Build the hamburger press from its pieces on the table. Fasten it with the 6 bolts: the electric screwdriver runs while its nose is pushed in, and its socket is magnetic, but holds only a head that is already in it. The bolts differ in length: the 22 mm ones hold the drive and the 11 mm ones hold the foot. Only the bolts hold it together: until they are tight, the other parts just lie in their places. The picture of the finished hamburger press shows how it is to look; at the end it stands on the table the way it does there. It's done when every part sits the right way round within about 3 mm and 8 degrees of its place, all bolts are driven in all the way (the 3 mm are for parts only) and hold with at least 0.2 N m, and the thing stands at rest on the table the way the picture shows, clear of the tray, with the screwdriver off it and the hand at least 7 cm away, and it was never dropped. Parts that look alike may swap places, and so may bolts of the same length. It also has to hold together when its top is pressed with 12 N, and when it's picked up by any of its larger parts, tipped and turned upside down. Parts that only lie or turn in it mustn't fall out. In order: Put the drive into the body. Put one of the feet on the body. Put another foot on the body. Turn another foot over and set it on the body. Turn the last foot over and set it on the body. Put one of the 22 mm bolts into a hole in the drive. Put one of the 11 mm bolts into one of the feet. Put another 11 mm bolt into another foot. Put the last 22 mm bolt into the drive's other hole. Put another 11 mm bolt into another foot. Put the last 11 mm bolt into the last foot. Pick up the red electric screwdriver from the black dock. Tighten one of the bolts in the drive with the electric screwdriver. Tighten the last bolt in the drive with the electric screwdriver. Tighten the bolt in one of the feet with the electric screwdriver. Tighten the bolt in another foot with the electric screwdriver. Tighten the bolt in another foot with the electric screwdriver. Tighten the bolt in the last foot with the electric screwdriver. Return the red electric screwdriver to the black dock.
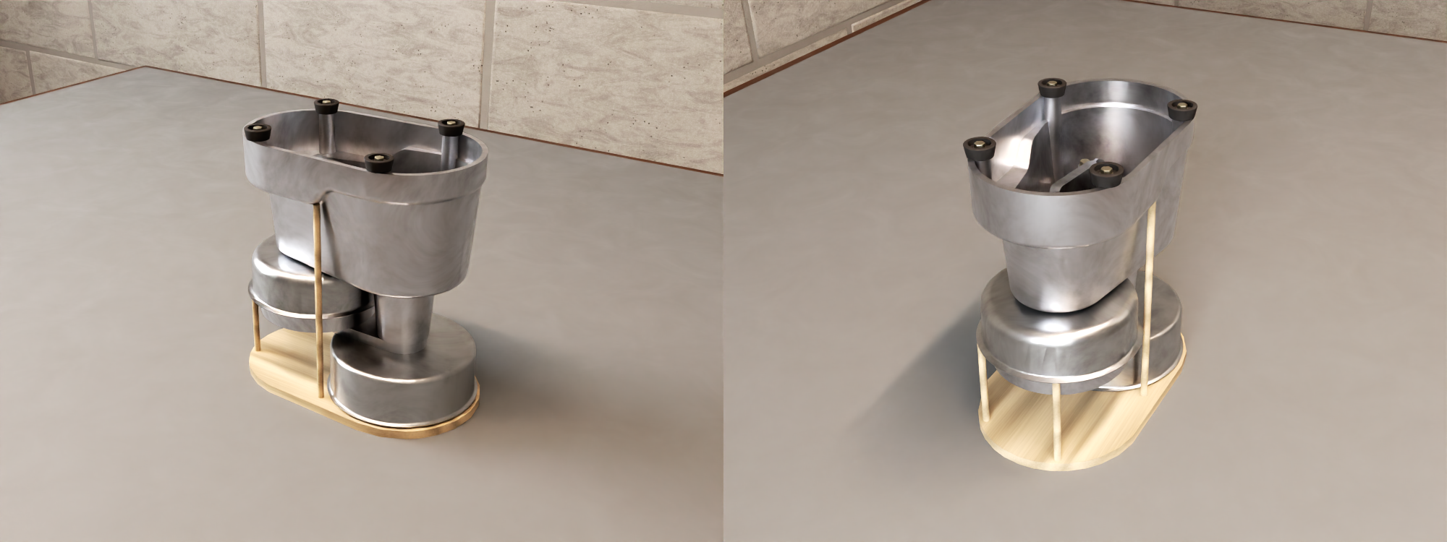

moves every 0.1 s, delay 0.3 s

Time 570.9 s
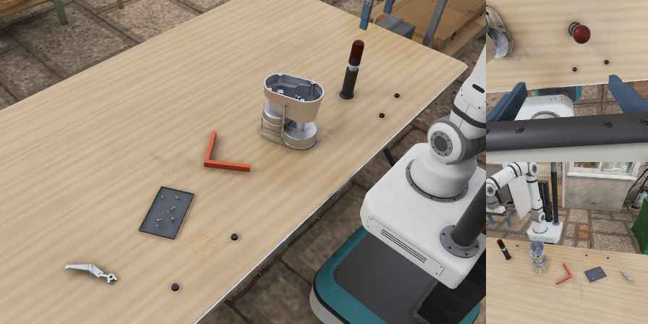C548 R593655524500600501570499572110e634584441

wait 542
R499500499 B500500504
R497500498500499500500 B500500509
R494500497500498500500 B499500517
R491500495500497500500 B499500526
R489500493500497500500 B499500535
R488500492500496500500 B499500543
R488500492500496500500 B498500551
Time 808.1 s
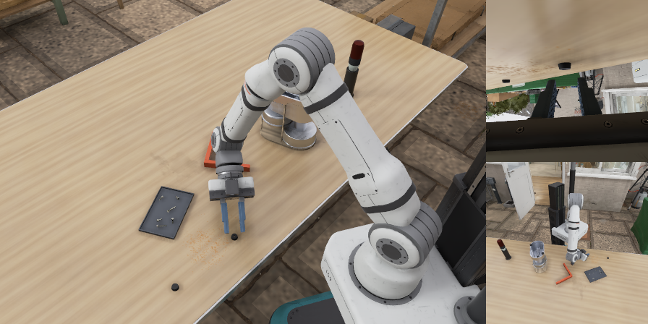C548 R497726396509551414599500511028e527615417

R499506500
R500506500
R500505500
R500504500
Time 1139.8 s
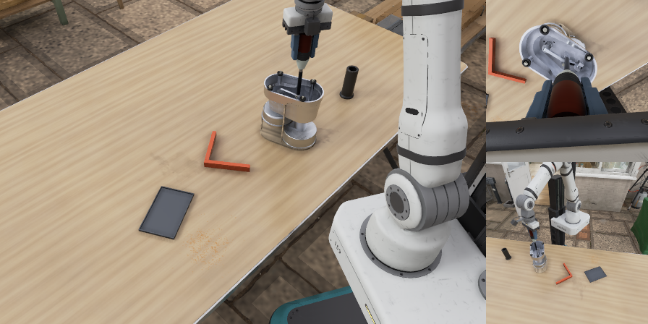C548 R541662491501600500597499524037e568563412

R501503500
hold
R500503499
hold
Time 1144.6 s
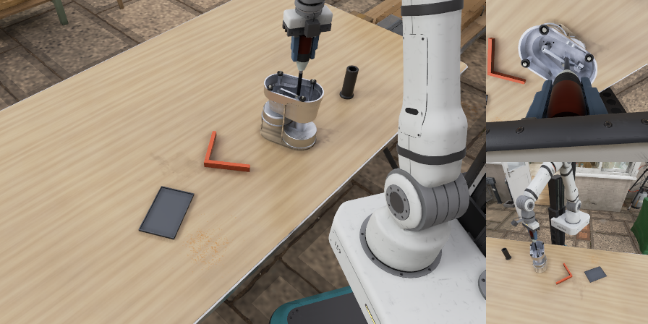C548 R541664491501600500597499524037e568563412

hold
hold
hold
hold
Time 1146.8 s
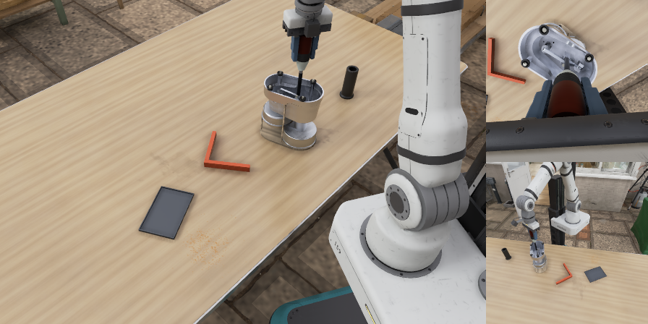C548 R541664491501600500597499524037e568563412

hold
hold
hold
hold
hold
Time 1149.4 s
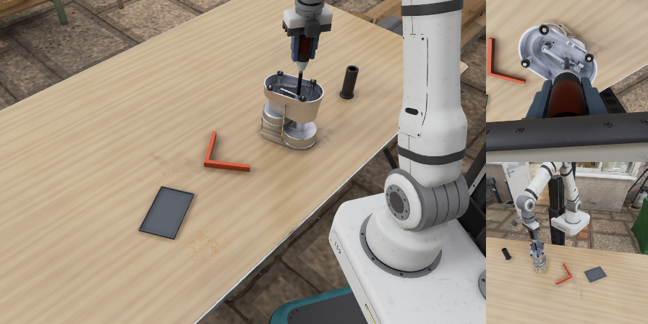C548 R541664491501600500597499524037e568563412

hold
hold
hold
hold
hold
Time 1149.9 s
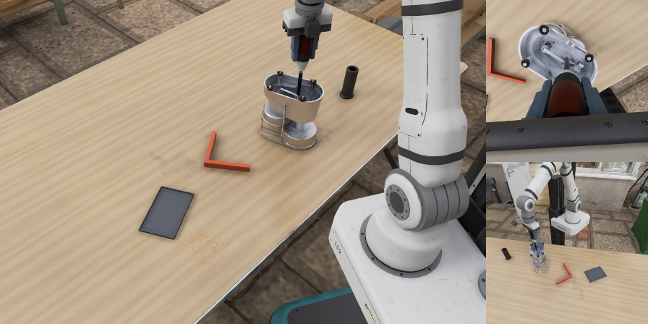C548 R541664491501600500597499524037e568563412

R500502500
R500501499
R500498499
R501495499
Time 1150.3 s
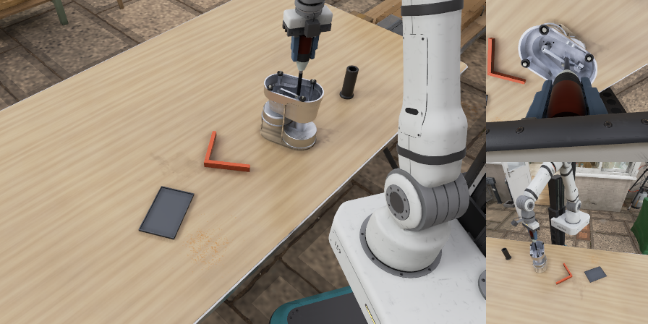C548 R541664491501600500597499524037e568563412

R500490499500497500500
R499483498500493500500
R496484497500486500500
R493490498501482500500
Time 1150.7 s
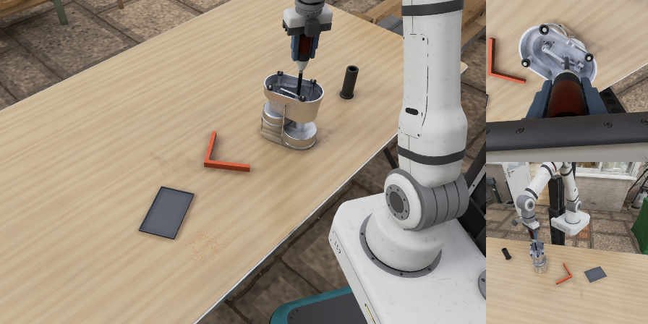C548 R541663491501600500597499524037e568563412

R494497498501485500500
R496502498500491501500
R499502499500496501500
hold
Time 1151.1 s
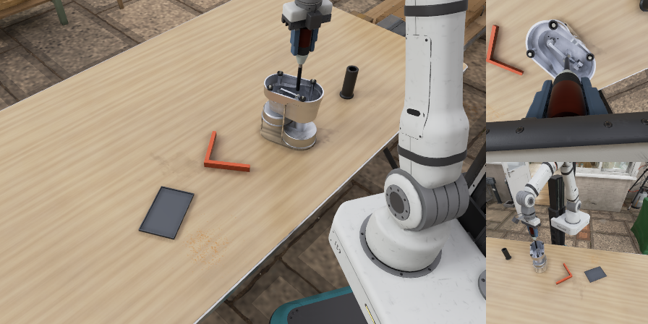C548 R539658490501600501591499541037e569562409

R500499500
hold
hold
hold
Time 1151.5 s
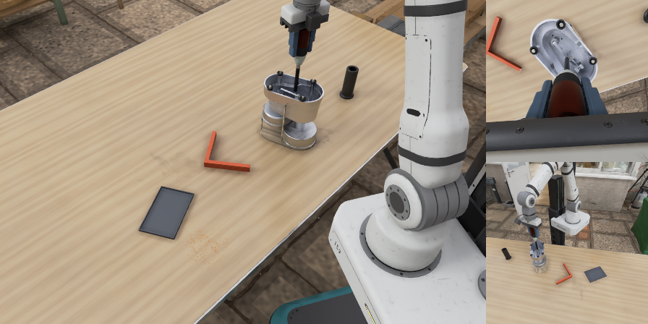C548 R538658489500600501587500549037e568562409

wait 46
R501499499500501500500
R501500498500503500500
R502501496500505500500
R502502495500507500500
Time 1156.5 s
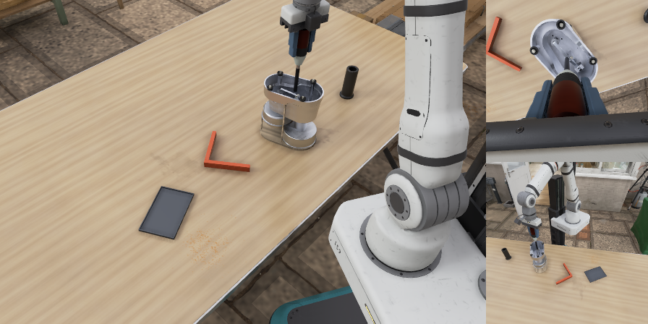C548 R538658489500600501587500548037e568562409

R502502495500507500500
R501502496500505500500
R501501498500503500500
R500500499
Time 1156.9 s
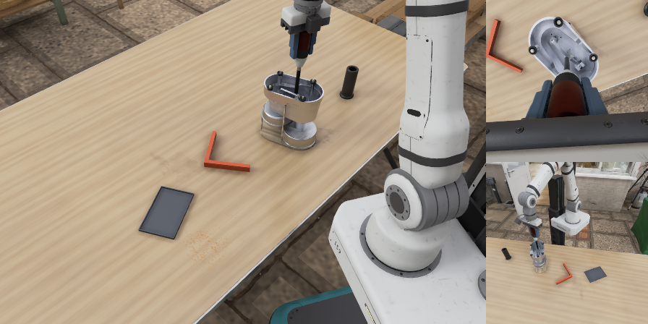C548 R539659488500600501591500542037e569562408

hold
hold
hold
hold
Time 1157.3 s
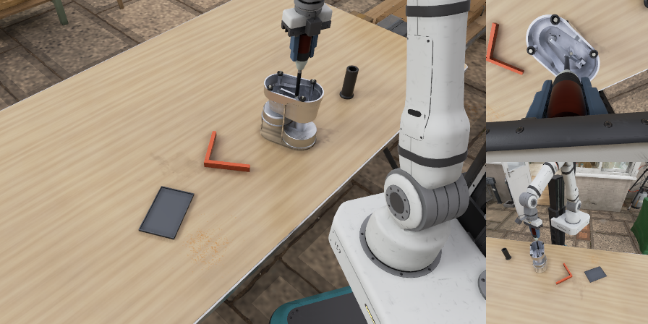C548 R539660487500600501593500538037e569561408

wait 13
R500500500
hold
R500501500
hold
hold
hold
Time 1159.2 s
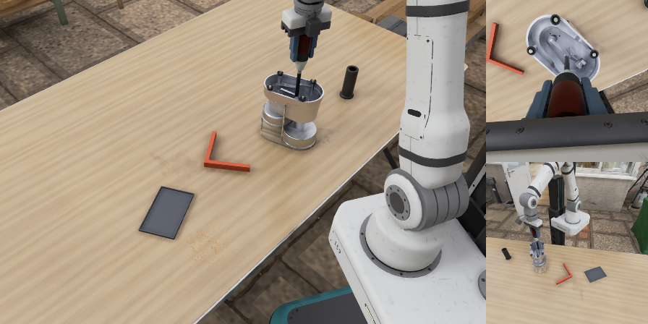C548 R539661487500600501593500538037e569561408

hold
hold
hold
hold
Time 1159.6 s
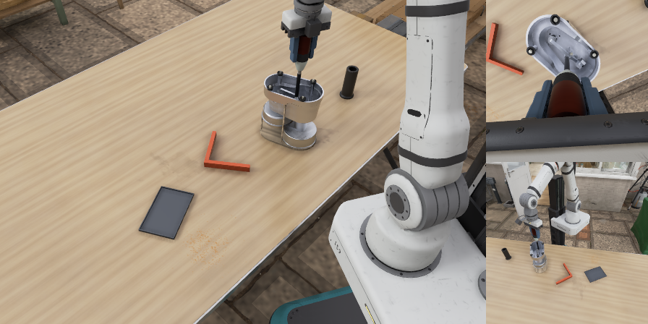C548 R539661487500600501593500538037e569562408

hold
hold
hold
hold
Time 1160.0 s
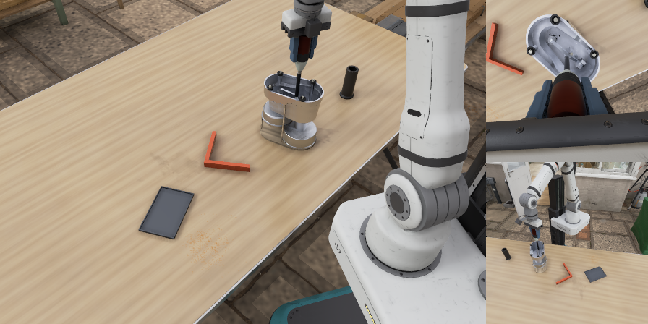C548 R539661487500600501593500538037e569562408

hold
hold
hold
hold
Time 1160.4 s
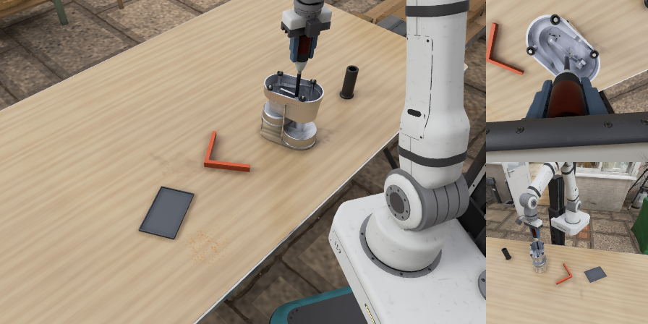C548 R539661487500600501593500538037e569562408

hold
hold
hold
hold
hold
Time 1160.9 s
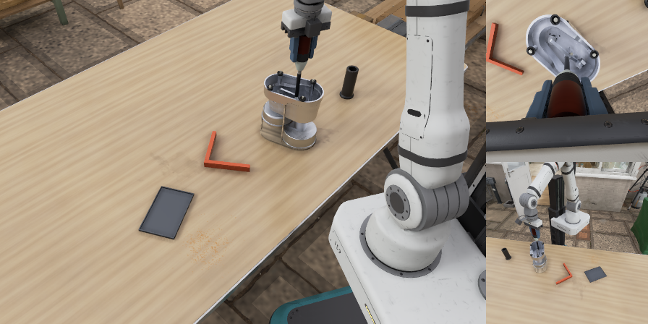C548 R539661487500600501593500538037e569562408

hold
hold
hold
hold
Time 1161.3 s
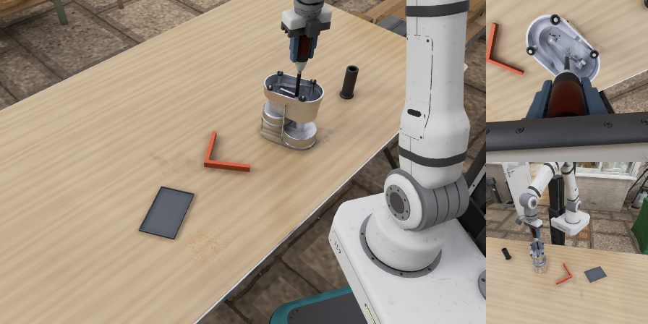C548 R539661487500600501593500538037e569561408

hold
hold
hold
hold
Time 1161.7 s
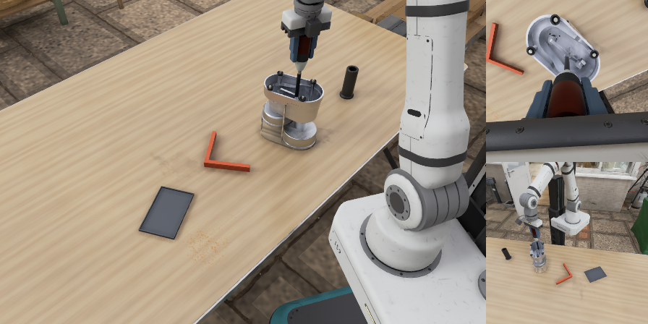C548 R539661487500600501593500538037e569562408

hold
hold
hold
hold
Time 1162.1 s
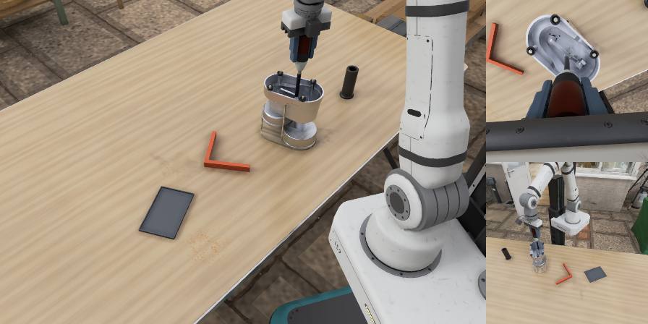C548 R539661487500600501593500538037e569562408

hold
hold
hold
hold
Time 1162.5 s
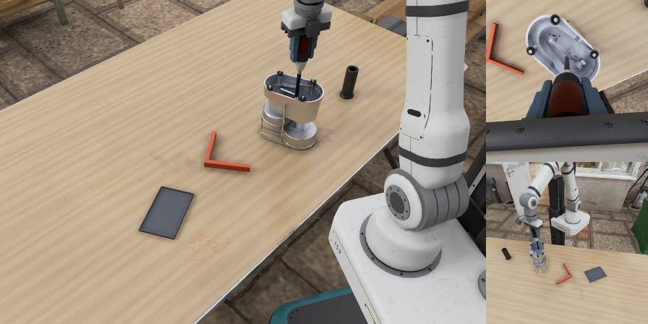C548 R539661487500600501593500538037e569561408

hold
R500500500
hold
hold
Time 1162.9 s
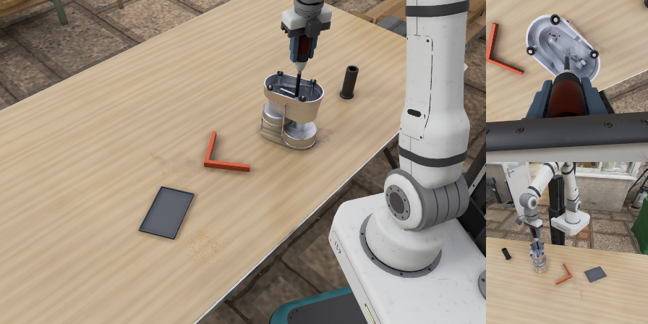C548 R539661487500600501593500538037e569562408

R500500499
hold
R500501500
R500502500
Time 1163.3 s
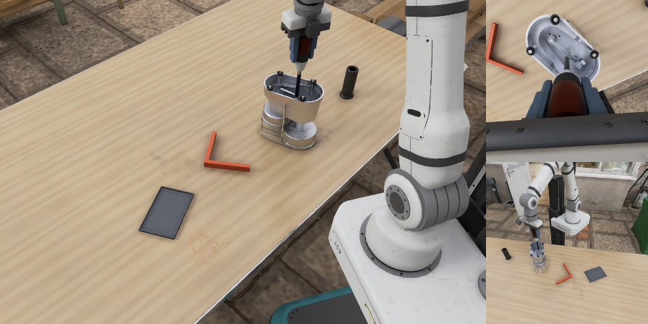C548 R539661487500600501593500538037e569562408

R500503500
R500504500
hold
R500503500
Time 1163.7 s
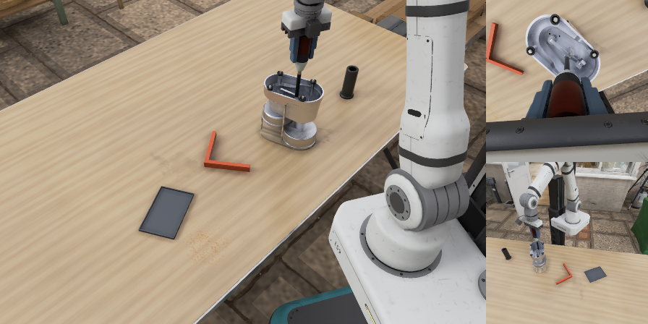C548 R539661487500600501593500538037e569562408

hold
hold
R500503500
hold
